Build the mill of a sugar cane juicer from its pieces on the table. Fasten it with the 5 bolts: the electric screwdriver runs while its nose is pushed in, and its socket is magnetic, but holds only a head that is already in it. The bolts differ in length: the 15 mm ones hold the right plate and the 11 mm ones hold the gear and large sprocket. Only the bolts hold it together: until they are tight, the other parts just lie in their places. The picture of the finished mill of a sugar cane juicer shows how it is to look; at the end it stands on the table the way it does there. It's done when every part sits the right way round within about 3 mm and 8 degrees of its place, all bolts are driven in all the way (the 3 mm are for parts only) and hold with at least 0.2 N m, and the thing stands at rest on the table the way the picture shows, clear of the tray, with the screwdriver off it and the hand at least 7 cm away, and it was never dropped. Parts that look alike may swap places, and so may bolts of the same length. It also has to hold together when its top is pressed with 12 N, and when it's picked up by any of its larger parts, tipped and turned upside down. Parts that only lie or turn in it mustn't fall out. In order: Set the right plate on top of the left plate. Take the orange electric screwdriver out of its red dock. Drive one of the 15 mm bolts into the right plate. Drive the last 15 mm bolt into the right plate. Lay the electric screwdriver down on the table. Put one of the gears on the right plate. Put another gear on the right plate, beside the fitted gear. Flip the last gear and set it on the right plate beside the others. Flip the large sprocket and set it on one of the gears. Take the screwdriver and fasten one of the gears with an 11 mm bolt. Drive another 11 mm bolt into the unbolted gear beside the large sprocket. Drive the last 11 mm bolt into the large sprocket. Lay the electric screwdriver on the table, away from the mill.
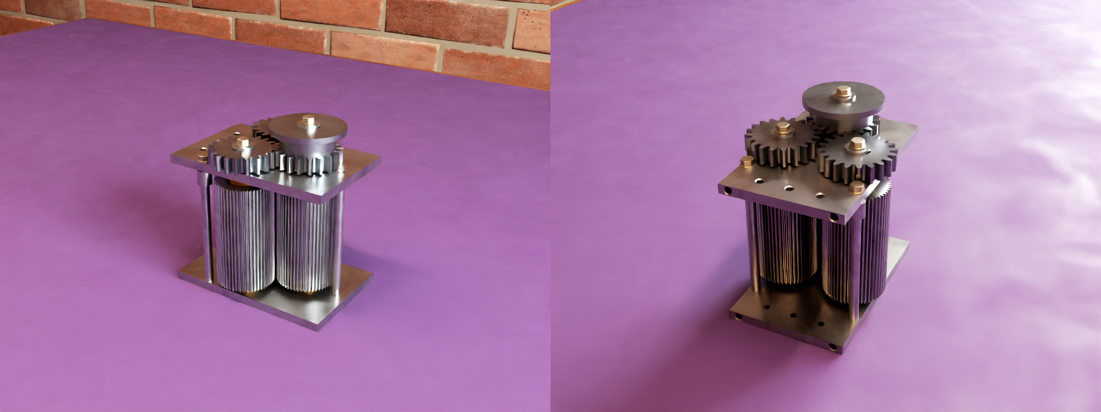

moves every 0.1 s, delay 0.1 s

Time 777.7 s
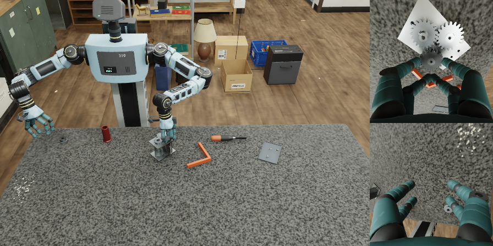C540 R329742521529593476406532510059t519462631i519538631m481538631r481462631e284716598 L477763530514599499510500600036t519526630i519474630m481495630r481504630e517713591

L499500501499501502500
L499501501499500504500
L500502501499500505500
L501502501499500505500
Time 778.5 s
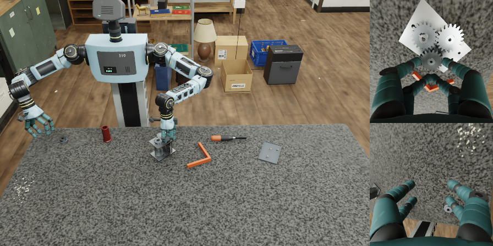C540 R329742521529593476406532510059t519462631i519538631m481538631r481462631e284716598 L476764530508600498511502599036t519526630i519474630m481495630r481504630e519713593

L501504502
L501503502500500501500
hold
L501501501500500501500
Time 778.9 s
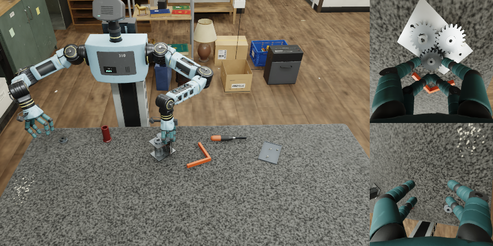C540 R329742521529593476406532510059t519462631i519538631m481538631r481462631e284716598 L476766530507600497511502599036t519525630i519474630m481495630r481504630e519713593

hold
hold
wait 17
Lt500477493
hold
